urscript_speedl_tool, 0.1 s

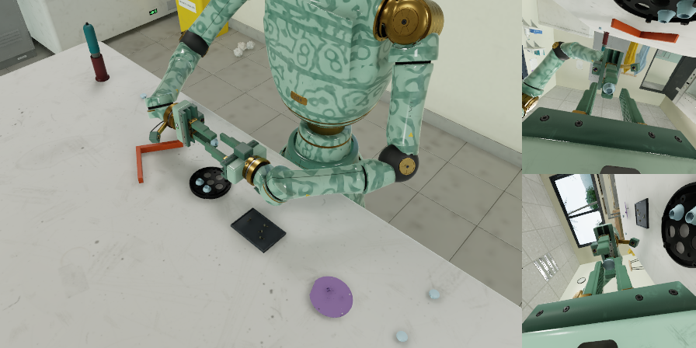R -122 742 863, 72 0 -69, 0 100 0, 21. L -107 738 847, -72 -1 69, -69 1 -72, 40. Camera 1630, 0 71 71, 100 0 0

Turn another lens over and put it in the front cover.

speedl(in_tool([0.000, 0.000, 0.000, 0.00, 0.00, 0.00]), a=5) # right
rq_move(230) # right
speedl(in_tool([0.001, 0.003, 0.003, 0.00, 0.00, 0.00]), a=5) # left
rq_move(165) # left
